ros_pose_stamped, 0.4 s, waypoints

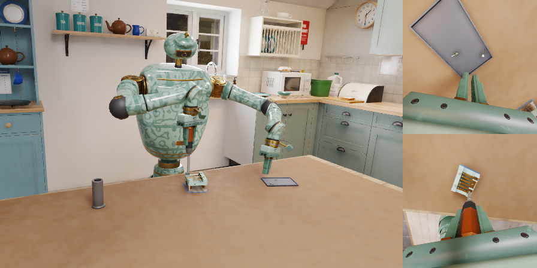R 444 -108 199, -2 -1 -100, 33 -94 0, 29. L 539 252 46, 5 -19 -98, 31 -93 20, 8. Base. Camera 1618 -724 549, -84 49 -23, 49 87 4
right_pose: {position: {x: 0.4437, y: -0.1081, z: 0.1992}, orientation: {x: 0.986, y: 0.167, z: -0.013, w: 0.005}}
right_gripper: {position: 0.0291}
left_pose: {position: {x: 0.5389, y: 0.2523, z: 0.0457}, orientation: {x: 0.982, y: 0.161, z: 0.011, w: 0.099}}
left_gripper: {position: 0.0080}
base: {forward: 0.0000, left: 0.0000, turn_left: 0.000}

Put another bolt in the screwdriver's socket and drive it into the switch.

right_pose: {position: {x: 0.4435, y: -0.1082, z: 0.2001}, orientation: {x: 0.986, y: 0.167, z: -0.012, w: 0.005}}
right_gripper: {position: 0.0190}
left_pose: {position: {x: 0.5513, y: 0.2923, z: 0.0424}, orientation: {x: 0.986, y: -0.168, z: 0.005, w: 0.015}}
left_gripper: {position: 0.0090}
